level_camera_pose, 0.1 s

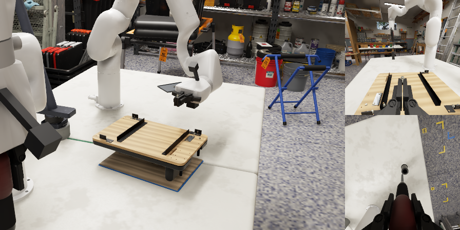R -206 268 382, 1 100 -1, -50 0 -86, 34. L 47 425 1084, -50 -1 -87, -87 0 50, 2. Camera 610, 2 40 91, 100 -5 0
R449567345501600499450500414034 L512606521450499413413500550002

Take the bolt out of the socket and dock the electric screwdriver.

R448570343501600499449499414000 L512606521450499414414500550000
